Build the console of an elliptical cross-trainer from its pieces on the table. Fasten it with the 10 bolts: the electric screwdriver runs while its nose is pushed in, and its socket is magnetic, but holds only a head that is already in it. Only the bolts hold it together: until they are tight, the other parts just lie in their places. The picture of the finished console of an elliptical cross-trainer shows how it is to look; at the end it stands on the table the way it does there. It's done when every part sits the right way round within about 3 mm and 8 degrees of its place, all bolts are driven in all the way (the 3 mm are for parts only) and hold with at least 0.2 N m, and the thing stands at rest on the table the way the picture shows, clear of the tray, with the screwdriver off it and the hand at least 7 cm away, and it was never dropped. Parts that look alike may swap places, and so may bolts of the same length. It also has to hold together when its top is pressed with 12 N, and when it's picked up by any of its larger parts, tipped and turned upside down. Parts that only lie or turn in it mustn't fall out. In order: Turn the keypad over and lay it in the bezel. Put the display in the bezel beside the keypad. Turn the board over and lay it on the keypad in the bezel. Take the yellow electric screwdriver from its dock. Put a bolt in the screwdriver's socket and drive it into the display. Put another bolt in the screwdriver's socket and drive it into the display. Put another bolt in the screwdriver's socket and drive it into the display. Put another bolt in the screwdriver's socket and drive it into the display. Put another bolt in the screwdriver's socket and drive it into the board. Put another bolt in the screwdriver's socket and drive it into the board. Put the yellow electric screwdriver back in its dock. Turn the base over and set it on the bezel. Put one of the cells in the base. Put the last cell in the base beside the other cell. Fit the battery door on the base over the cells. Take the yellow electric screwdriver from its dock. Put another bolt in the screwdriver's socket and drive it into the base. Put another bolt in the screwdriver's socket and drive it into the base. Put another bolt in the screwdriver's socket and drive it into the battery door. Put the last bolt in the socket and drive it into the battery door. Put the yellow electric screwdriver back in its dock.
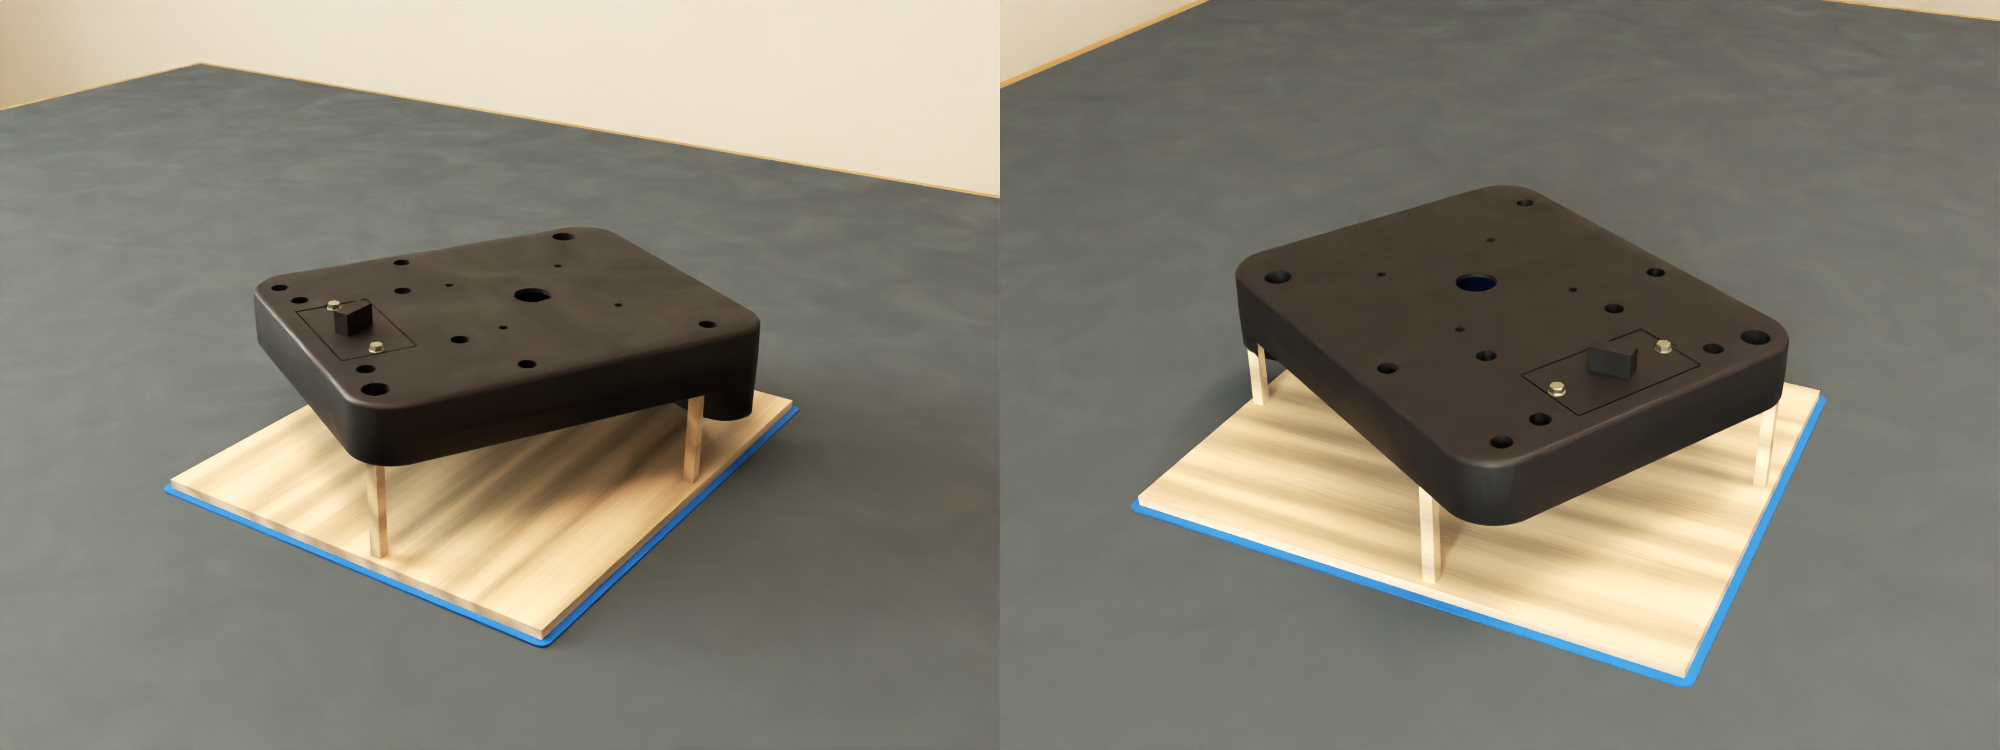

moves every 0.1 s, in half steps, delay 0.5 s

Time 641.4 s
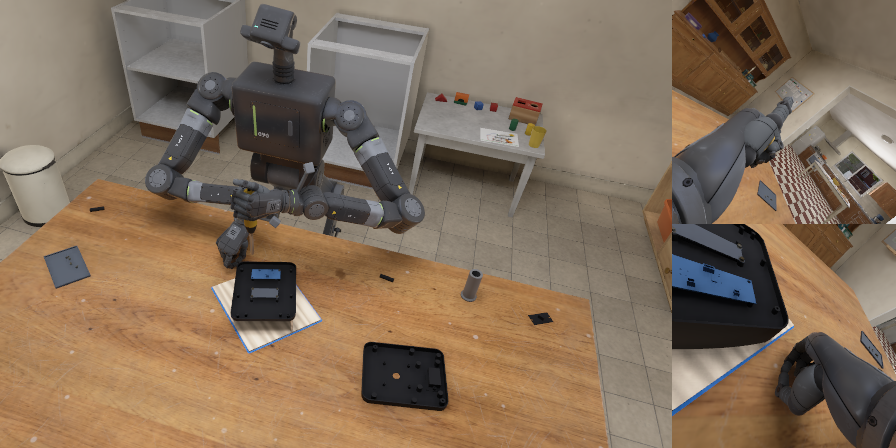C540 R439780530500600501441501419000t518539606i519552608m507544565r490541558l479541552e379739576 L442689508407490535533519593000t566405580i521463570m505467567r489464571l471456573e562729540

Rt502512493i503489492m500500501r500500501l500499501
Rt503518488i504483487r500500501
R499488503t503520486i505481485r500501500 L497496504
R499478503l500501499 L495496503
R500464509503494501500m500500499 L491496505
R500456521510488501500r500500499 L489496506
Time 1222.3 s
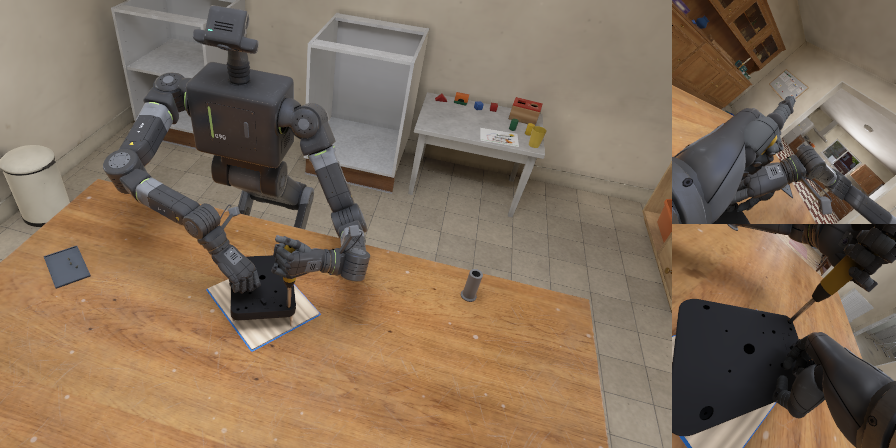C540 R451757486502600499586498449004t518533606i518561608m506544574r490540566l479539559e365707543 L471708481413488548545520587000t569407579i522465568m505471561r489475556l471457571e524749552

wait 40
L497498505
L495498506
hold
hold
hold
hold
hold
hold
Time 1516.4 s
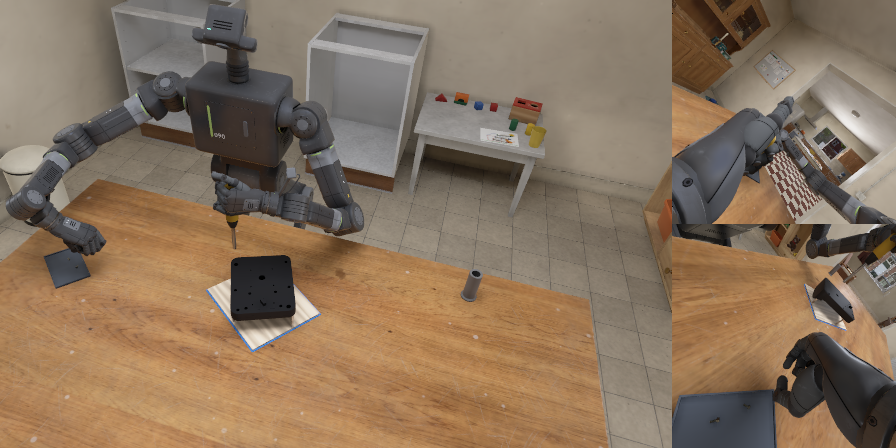C540 R330764519500600499598500517004t518534607i518561608m506543574r490541566l479539559e312714587 L431692519419489557555520581000t567406579i521466567m506470560r489474555l471457571e522753559

R497524503501498502500
R502512501
hold
R502498501
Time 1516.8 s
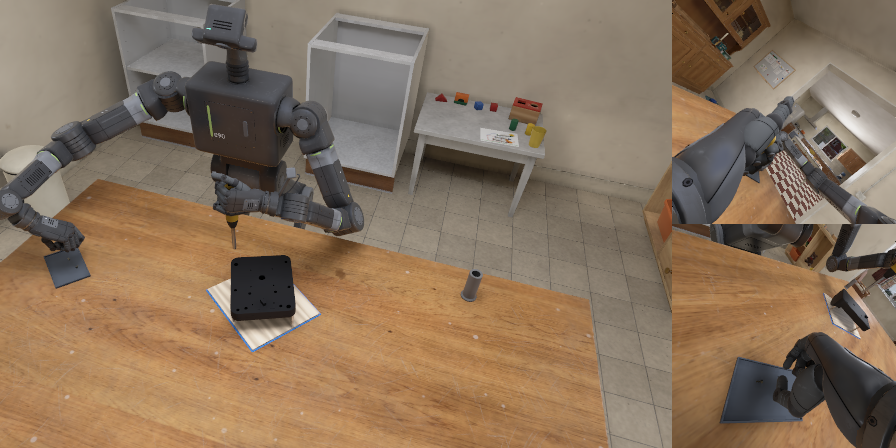C540 R315768524501600499596499529004t518534607i518561608m506543574r490541566l479539559e313713586 L431692519419489557555519581000t567406579i521466567m506470560r489474555l471457571e522753559

hold
hold
hold
hold
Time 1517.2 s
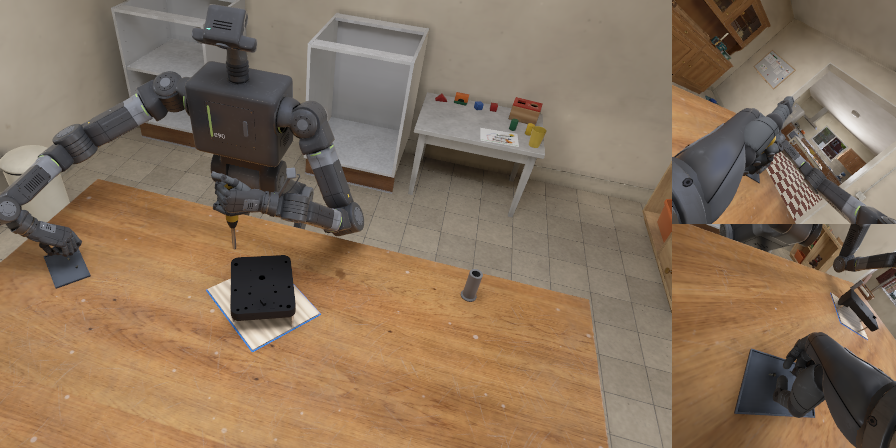C540 R314773525500600500595500531004t518534607i518561608m506543574r490541566l479539559e314714585 L431692519419489557555519581000t567406579i521466567m506470560r489474555l471457571e522753559

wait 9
R501500502
R501504504
R502508506
R502510508
R500510506
R502510506
R501510504
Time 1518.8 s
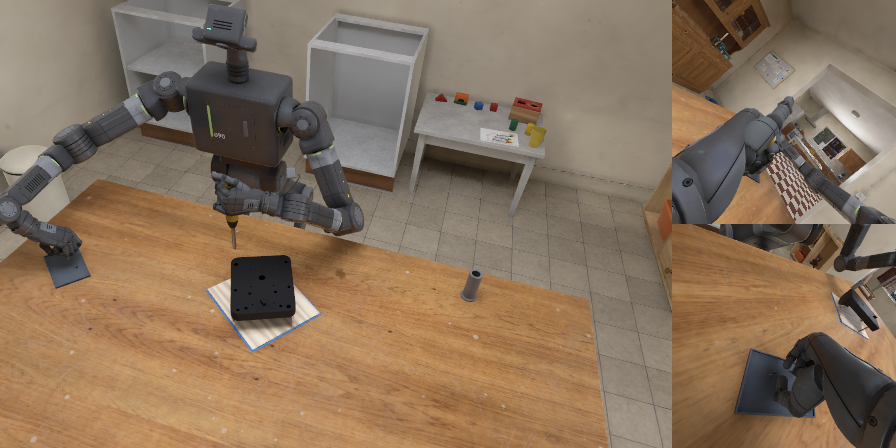C540 R314773525500600500595500531004t518534607i518561608m506543574r490541566l479539559e314714585 L431692519419489557555519581000t567406579i521466567m506470560r489474555l471457571e522753559

R504510505
R503510503
R503510503
R502510501
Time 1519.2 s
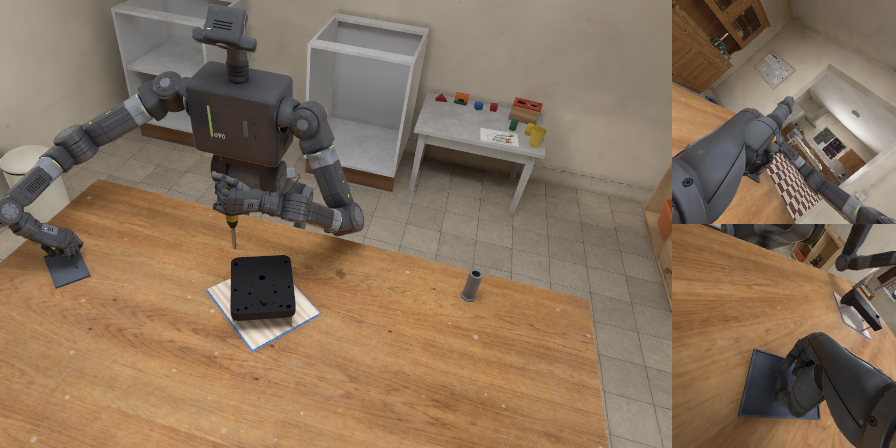C540 R313775526500600500595500531004t518534607i518561608m506543574r490541566l479539559e314715585 L431692519419489557555519581000t567406579i521466567m506470560r489474555l471457571e522753559

R501510502
R502510501
R503512503
R503508503
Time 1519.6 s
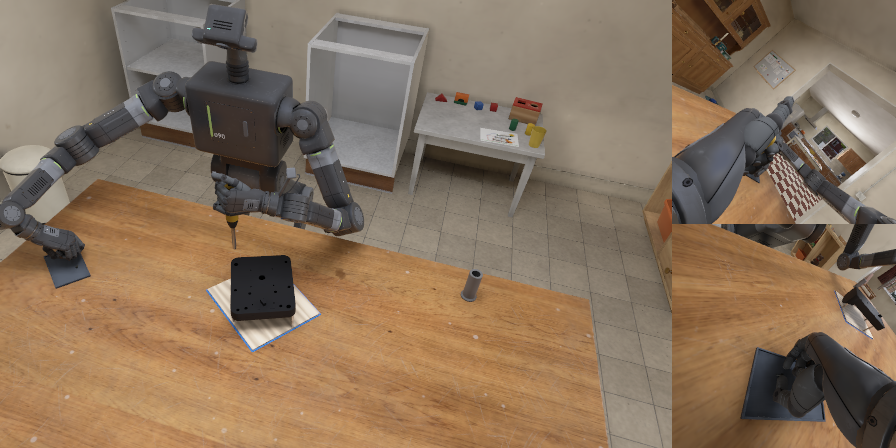C540 R314778526500600500595500531004t518534607i518561608m506543574r490541566l479539559e314716586 L431692519419489557555519581000t567406579i521466567m506470560r489474555l471457571e522753559

R501496502
Rt500501499
Rt500503498i500497499m500500499r500500498l500500499
Rt500505497i501495498m500500497r500500497l500500497
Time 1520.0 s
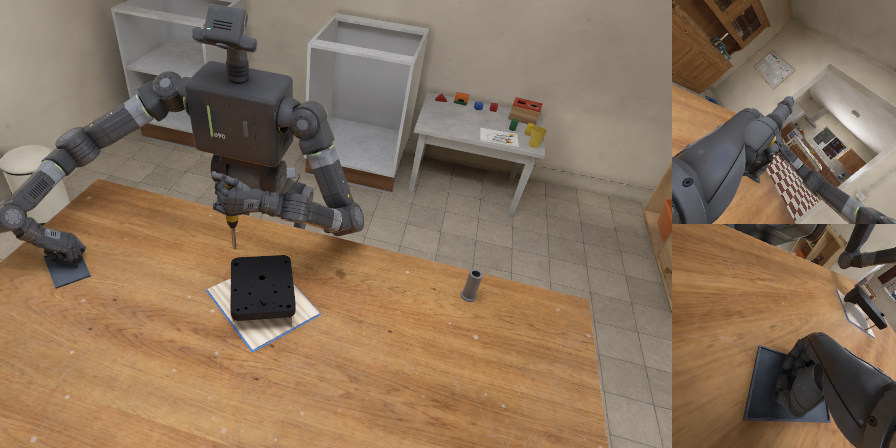C540 R314780526500600500595500531004t518534607i518561607m506543574r490541566l479539559e315717585 L431692519419489557555519581000t567406579i521466567m506470560r489474555l471457571e522753559

Rm500500497l501500497
Rt500503499m500500497r500500497
Rt500496502i499504502m500500502r500500502l500500502
Ri499504502m500500502r500500502l500500502
Rm500500502
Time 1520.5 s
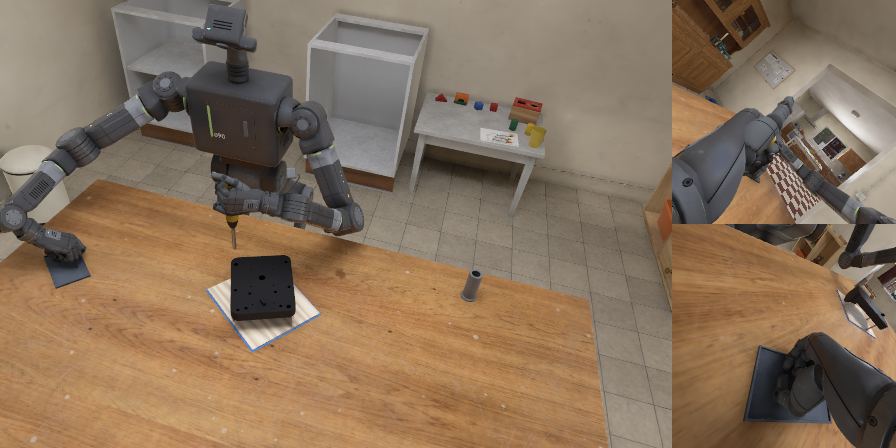C540 R314780526500600500595500531001t518535605i518559607m506543573r490541565l479539559e315717585 L431692519419489557555519581000t567406579i521466567m506470560r489474555l471457571e522753559

Rm500500502r500500501l500500502
R501498502
Rt500501500i500499500l500500501
Rt500505500i501495500
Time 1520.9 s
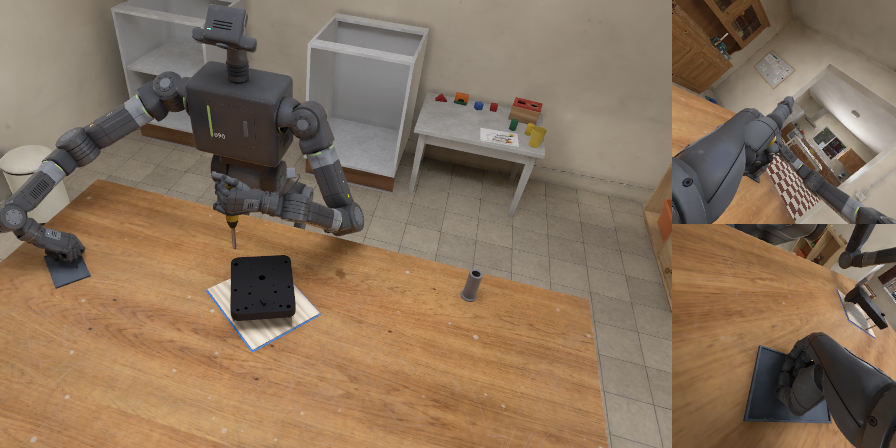C540 R314780526500600500595500531000t518537605i519558607m506543571r490540564l479539557e315717585 L431692519419489557555519581000t567406579i521466567m506470560r489474555l471457571e522753559

hold
Ri501495500
Ri500495500
hold
Rt500502500i500497500
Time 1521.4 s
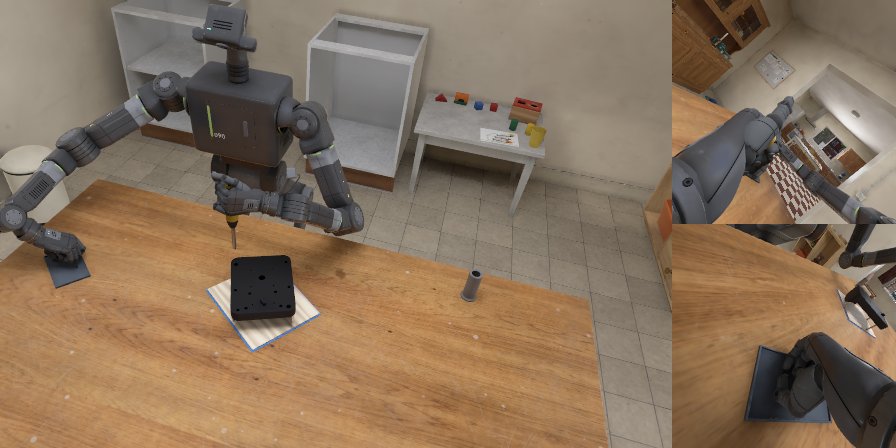C540 R314780526500600500595500531000t518536606i518559608m506543574r490540566l479539560e315717585 L431692519419489557555519581000t567406579i521466567m506470560r489474555l471457571e522753559

Rt499503500
Rt500500499i500499499
Rt501502498i501496498m500501499r500500499l500500499
R502496501t501504497i501494496m500500497r500500497l500500497
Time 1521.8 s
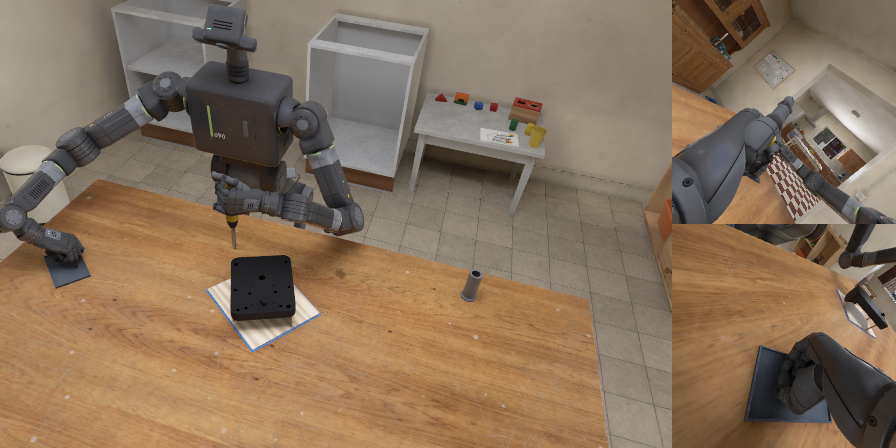C540 R314780526500600500595500531000t518539606i519553608m506543574r490540566l479539560e315717585 L431692519419489557555519581000t567406579i521466567m506470560r489474555l471457571e522753559

R502492501i501495497m500500497l501500497
R501490502t500505497i501495497m500500497r500500497
Rm500500497r500500497l501501498
R501494502m500500497l500500498
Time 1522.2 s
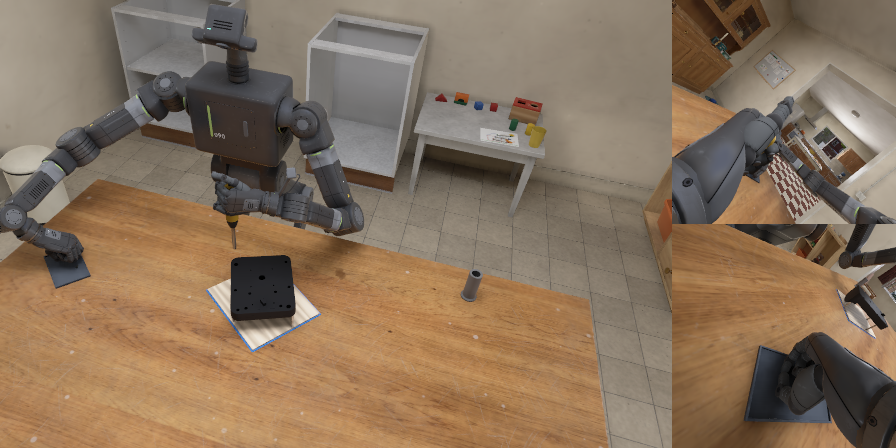C540 R314780526500600500595500531000t518539606i519552608m506543573r490540566l479539559e315717585 L431692519419489557555519581000t567406579i521466567m506470560r489474555l471457571e522753559

Rm500500497r500500497l500500498
Rm500500497l500500498
Rm500500497r499501497l500501498
Rm500500497l500501498
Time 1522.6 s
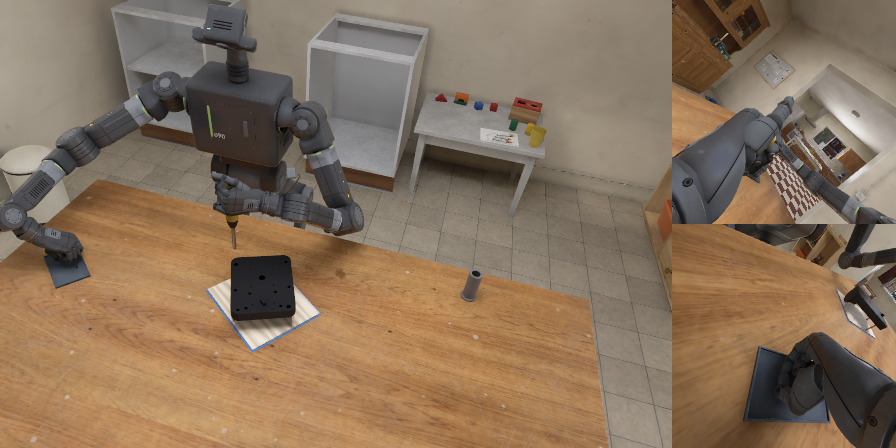C540 R314779526500600500595500531000t518539606i519552608m506543569r491540562l480539556e315717586 L431692519419489557555519581000t567406579i521466567m506470560r489474555l471457571e522753559

Rm500501498l500501498
Rm500501498r500501498
Rm500501499l500501499
Rr500501499
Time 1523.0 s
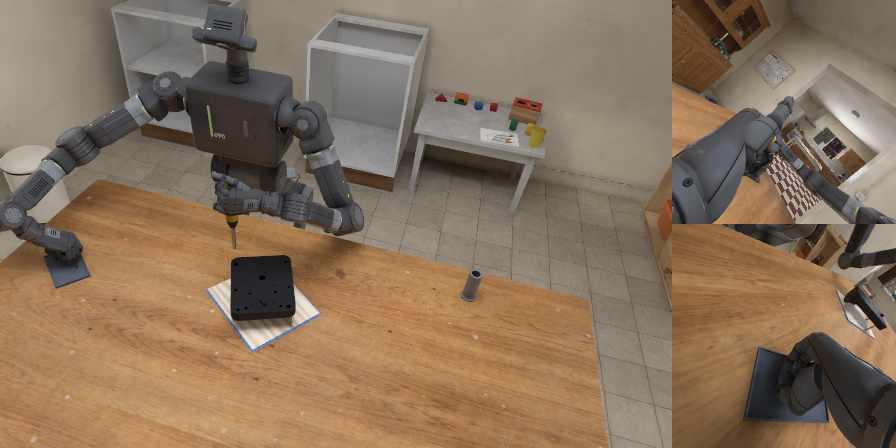C540 R314779526500600500595500531000t518539606i519552608m507543566r490540559l479540553e314717586 L431692519419489557555519581000t567406579i521466567m506470560r489474555l471457571e522753559

Rt501508495i502492495m500500501r500501500
Rt502515491i503486490r500501501l500500501
R502494501t503520486i504482485 L499496502
R501486502r500501500 L490494501502498499500
R502472501498500499500t503520486i504481486m500500499l500500499 L477492500506496498500
R509458502494498495500i504481485 L461492501512496499500
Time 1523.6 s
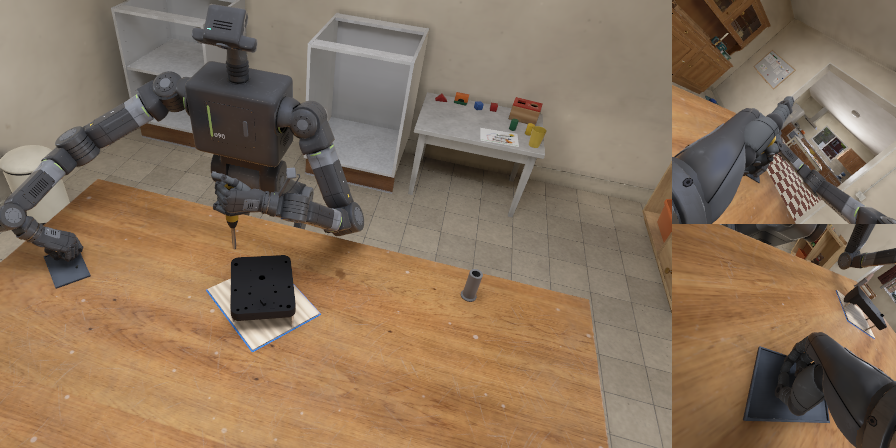C540 R314779526500600500595500531000t518539606i519552608m507545563r490542556l478542551e314717586 L431692519419489557555519581000t567406579i521466567m506470560r489474555l471457571e522753559

R521450502487496491500t503520486r500500499 L447490503516494497500
R538452503477490484500 L428488502518492499500
R557460502466486477500 L415484502520490498500
R571464502458482471500i504483486 L402480501520488498500e424508462
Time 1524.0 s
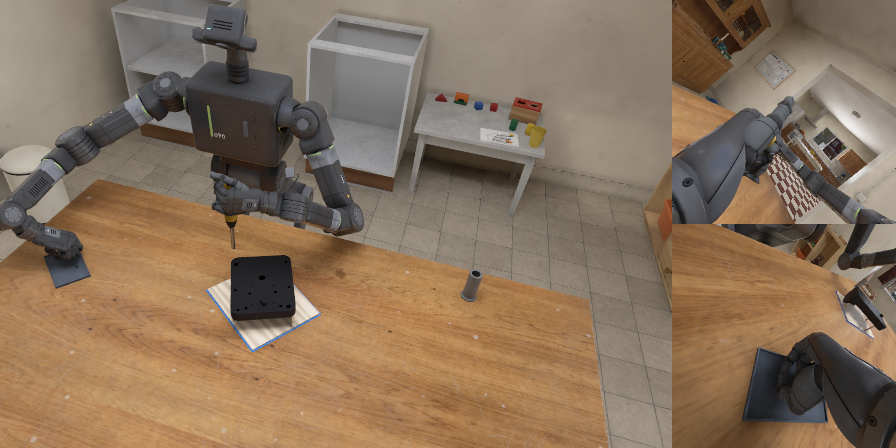C540 R314777526500600499595500531000t518540606i519551608m507545564r490543557l478542552e314716586 L429692519418488556554518582000t567406579i521466567m506470560r489474555l471457571e521753558

R577464500453480468500t503517488i503486489 L398478500518488497500
R581464499453480466500t503514490i502490493m500500501r500500501l501500501 L394478500514490498500
R583462499453480466500t502513493i502490494m500500502 L391480498510492497500
R585462498453480466500t502510495i502493496m500500503r500499502l501499502e500518537 L389478499506492498500e395490470
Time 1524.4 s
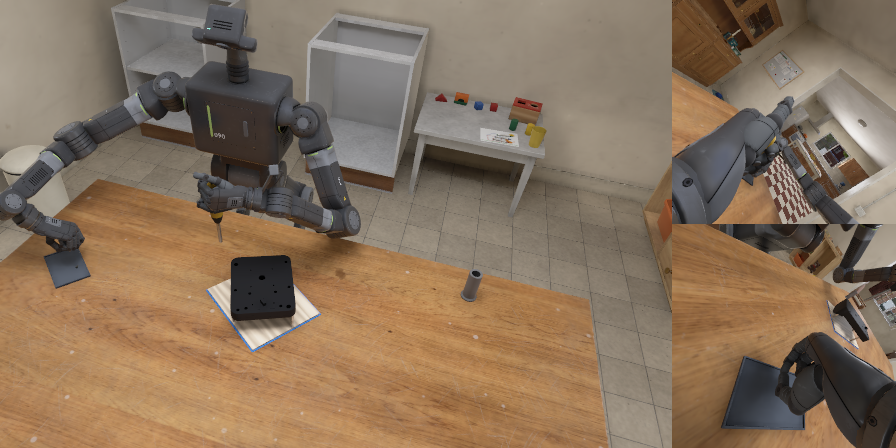C540 R321769526510598485593496537000t517540606i520550607m507544563r490543556l478542551e310716594 L415690518416482551551507586000t567406579i521466567m506470560r489474555l471457571e516752552

R585462498451480466500t501505498i500497498m500500503r500499503l501499502 L391476498499494498500e420470453
R583466499451480466500t501504498i500498499m500499504r500499503l500499503 L391476498494496500500e438454439
R581470499451480466500r500499503l500499503 L391480496489498499500e438448439
R580470497453478466500t501505497i501497498 L389482497485500498500
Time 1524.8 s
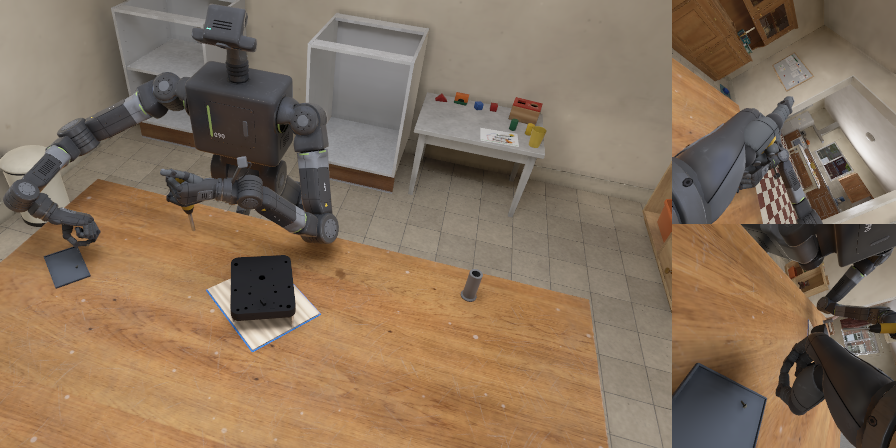C540 R337762525533585460586490550000t517541606i520549607m507544564r490543557l478541551e309719603 L395686518413478544546499589000t567406579i521466567m506470560r489474555l471457571e495754547

R584470494453478466500t501506497i501496497m500500501 L388480495481504499500e425444455
R581470491456480469500t501507496i501495497 L393480496479506498500
R578474488461484472500i501494496e543554483 L403480495477508498500
R572478481472488481500t502508495 L420482498479508498500
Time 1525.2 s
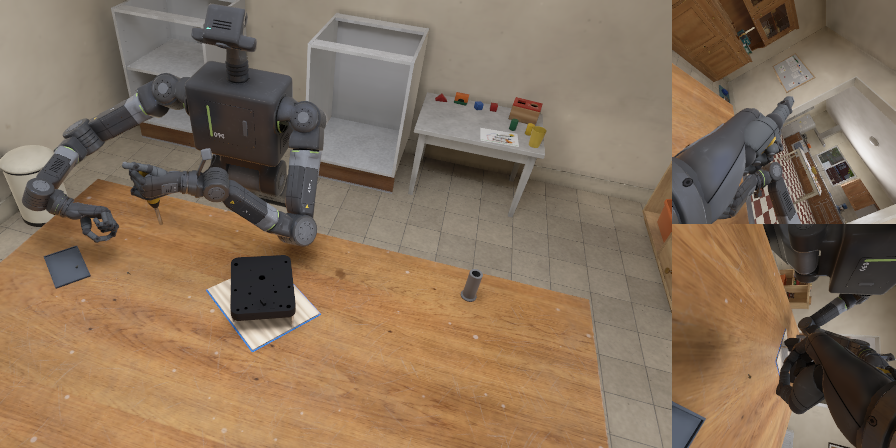C540 R353754523556559442576492564000t517541606i520549607m507543568r490542560l478540555e311724609 L373683518412479543544501590000t567406579i521466567m506470560r489474555l471457571e482747537

R562484476485494490500r500500499l500501499 L441488498482508497500
R547488476493498496500t502509495i502493496m500501499 L466502497489504497500
R532492482i502493495 L487514498
hold
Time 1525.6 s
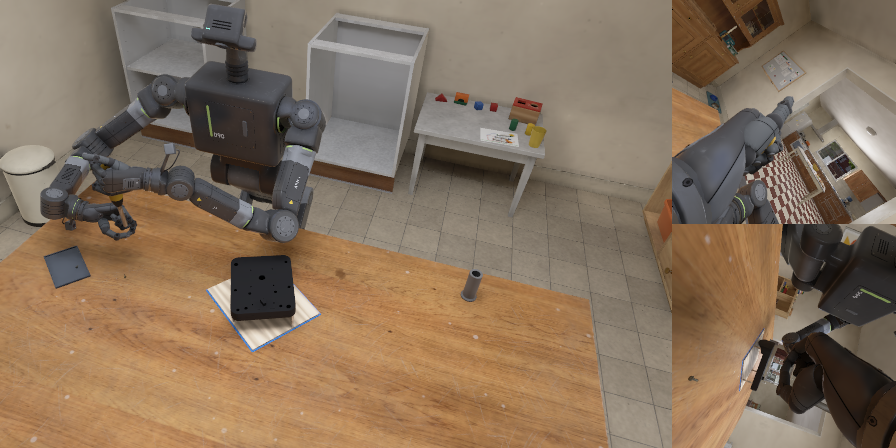C540 R369748521573527438565498576000t517542606i520549607m507543569r490541561l478540556e317733607 L352680517414485549548513587000t567406579i521466567m506470560r489474555l471457571e469735528

hold
Rt502509494i502492495
Rt502510494
R502498501
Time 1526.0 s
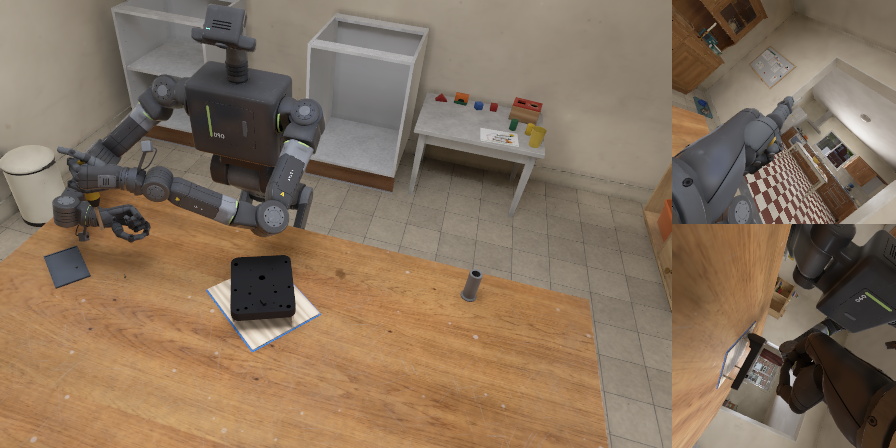C540 R379746517576519438563500577000t517542606i519549607m507544568r490541561l478540555e322738602 L344681517416490554551520584000t567406579i521466567m506470560r489474555l471457571e465726523

Ri502491494r499500499
Rm500500499
Ri502492495
Ri502491494
Rt502511493l501500499
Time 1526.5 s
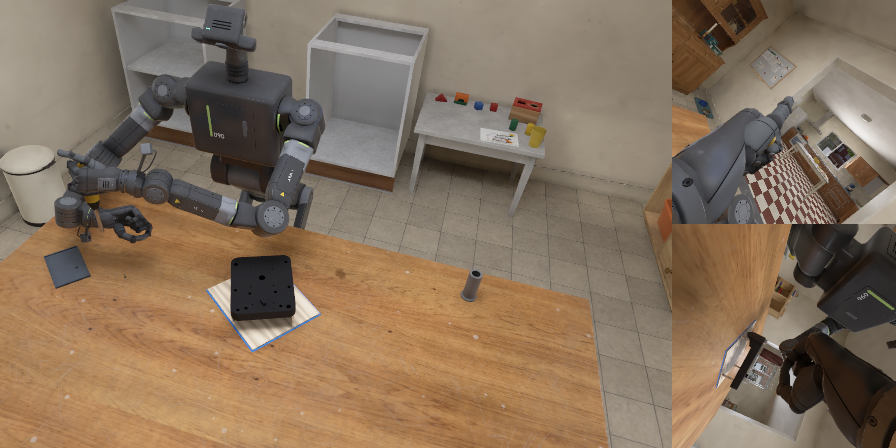C540 R379745516576519438563500577000t517542606i519549607m507544567r490541560l478541555e322738602 L344681517416490553551519584000t567406579i521466567m506470560r489474555l471457571e465727523

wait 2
Ri502490493
Rt502512492
Rr500501499
Rt502512493
hold
Rt503511493i502491494
Rt502510494i501492494
Ri502492494r500500501
hold
Ri501491494
Rt502510493i502491494
R492500502507504504500t502508494i501493495m500500501l500500501
R480504502515508508500t501502497i500499498m499499504r500500502l500500502
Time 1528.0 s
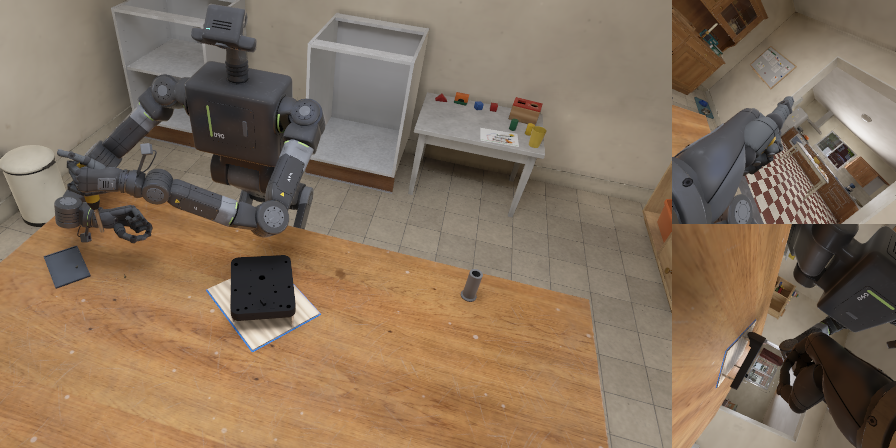C540 R379745516576519438563500577000t517542606i520550607m507544567r490542559l479541554e322738602 L344681517416490553551519584000t567406579i521466567m506470560r489474555l471457571e465727523

R461508503527514513500t500497500i499505500m499500506
R449512502536520517500t500496500i498507501m500500506r500498504l501498503
R438516503543526521500t501496501m500500502r500498504l501498503
R435516504547528524500m500500502l500499503
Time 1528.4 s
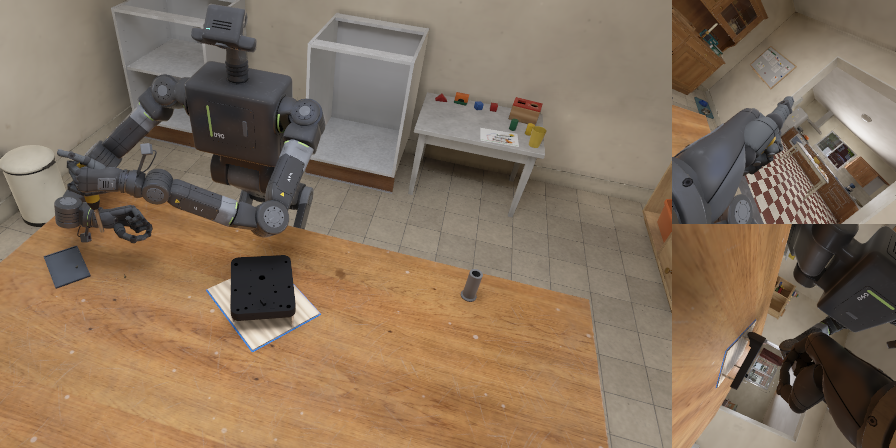C540 R379745516576519438563500577000t517542606i520550607m507544567r490542560l479541554e322738602 L344681517416490553551519584000t567406579i521466567m506470560r489474555l471457571e465727523

R435516504548528523500m500500501r500500502
R433518505550530523500
R433520505550530523500l500500501
R431520506549530525500
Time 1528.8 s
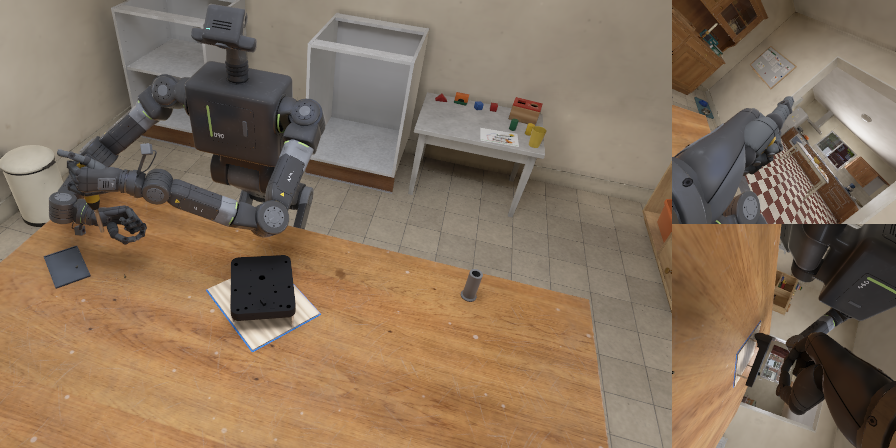C540 R370749516567538436572492569000t517539606i519555607m506544573r490540563l479539557e317733605 L344681517416490553551519584000t567406579i521466567m506470560r489474555l471457571e465727523

R430518504549528525500
R432520503548528523500
R432520501550530523500
R432522501551530525500
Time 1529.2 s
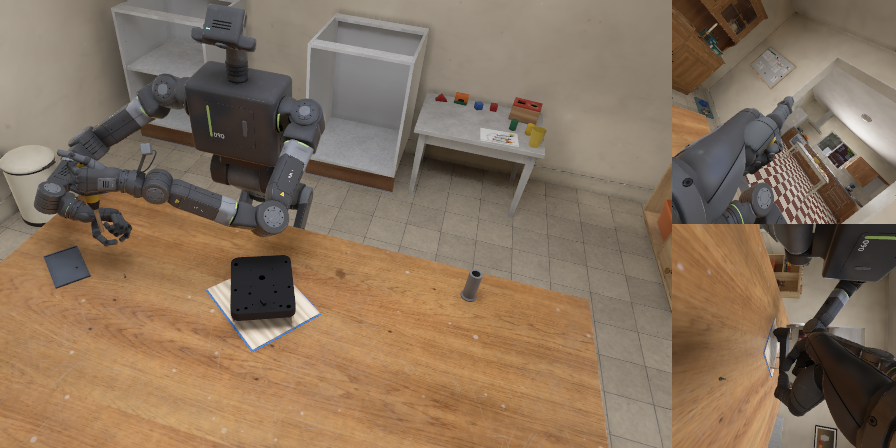C540 R356754518547567442585484550000t518537606i519556608m506544574r490540566l479539559e312725606 L344681517416490553551519584000t567406579i521466567m506470560r489474555l471457571e465727523

R434522501548528523500
R437522499544526523500
R448528499539522520500
R460534499530518516500
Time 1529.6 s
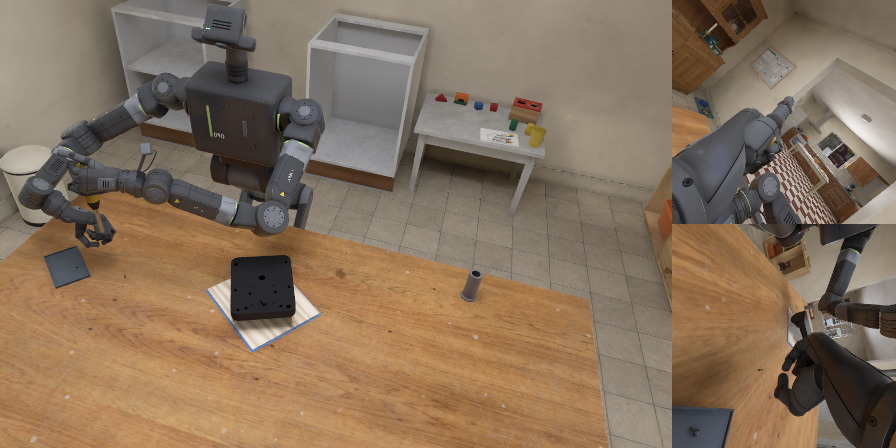C540 R342759519525589461595485528000t518537606i519557608m506544574r490540566l478539560e310720602 L344681517416490553551519584000t567406579i521466567m506470560r489474555l471457571e465727523

R477538500520510511500
R490534501
R499522502
hold
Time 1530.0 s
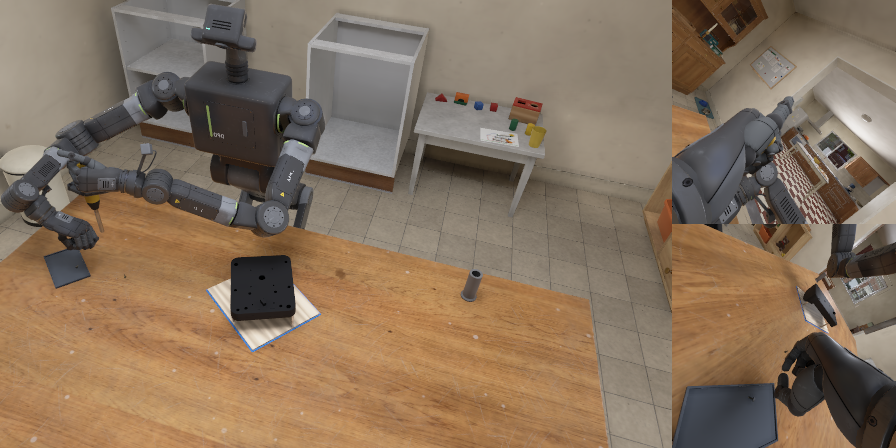C540 R328764520507599488600494506000t518537606i519557608m506544574r490540566l478539560e311717594 L344681517416490553551519584000t567406579i521466567m506470560r489474555l471457571e465727523

hold
hold
hold
R502498499500502500500
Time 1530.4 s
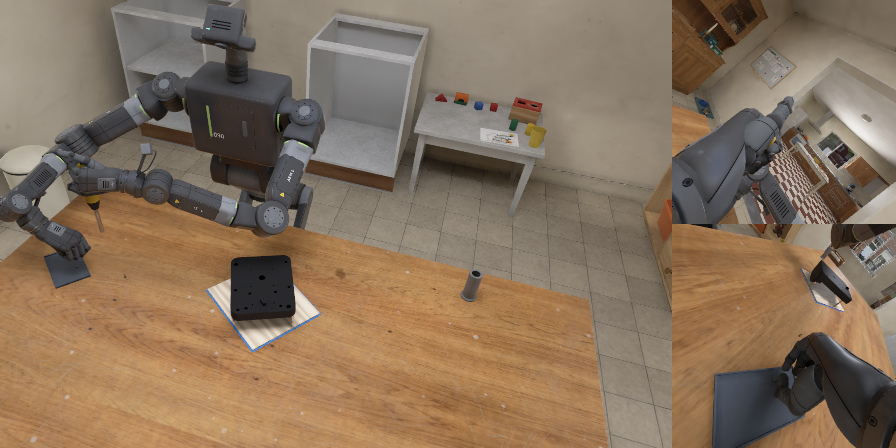C540 R323771520500600500600500499000t518537606i519557608m506544574r490540566l478539560e313718590 L344681517416490553551519584000t567406579i521466567m506470560r489474555l471457571e465727523

hold
hold
R502498501t499504500i500496500
R502506501t500505500i501495500
R502514501i501495500
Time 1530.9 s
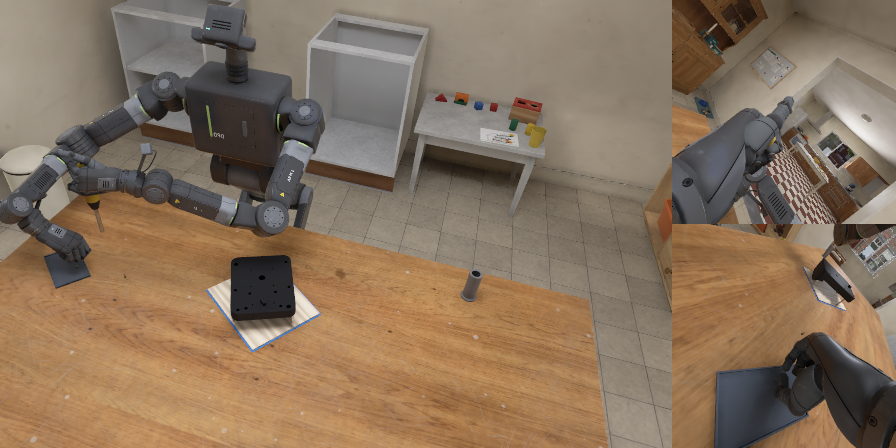C540 R323772520500600500600500499000t518537606i519557608m506544574r490540566l478539560e313718591 L344681517416490553551519584000t567406579i521466567m506470560r489474555l471457571e465727523

R502520501t501502498i501497498e501502498
R502518501t501510494i501491494m500500497r500501498l501501498
R502518501t502517489i503484489r500500497l501500497
R502516499t503520486i502482486m500500497r500500497l501500497
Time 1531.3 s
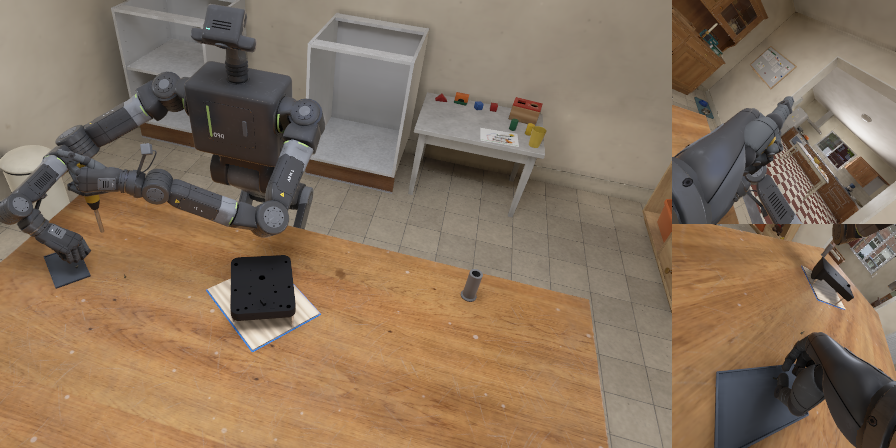C540 R323772520500600500600500498000t517539607i519555608m506544574r490540566l478539560e313718591 L344681517416490553551519584000t567406579i521466567m506470560r489474555l471457571e465727523

R503514497i500484487m500500497r500500497l500500497
R502510491t505519486i503482486m500500497r500500497
R502504487t506519486m500500497r500500497l500501498
R501502483m500500497r500501497l501501498
